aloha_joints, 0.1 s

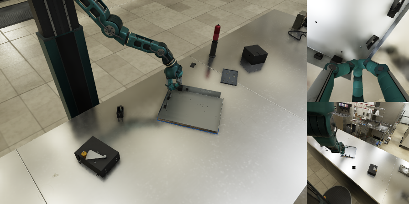R joints -42 30 42 -12 -33 -162, 464 331 52, 0 0 -100, -85 -53 0, 0, tips 0 -6 152, 5 3 153, -5 3 153. Torso joints 800. Base. Camera 1175 -422 932, -55 47 -69, 66 75 0
[-0.736, 0.523, 0.734, -0.212, -0.581, -2.826, 0.00, 0.000, -0.006, 0.152, 0.005, 0.003, 0.153, -0.005, 0.003, 0.153, 0.800, 0.000, 0.000, 0.000]

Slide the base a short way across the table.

[-0.734, 0.557, 0.602, -0.239, -0.475, -2.797, 0.27, 0.000, 0.019, 0.134, -0.028, -0.017, 0.121, 0.028, -0.017, 0.121, 0.801, 0.000, 0.000, 0.000]
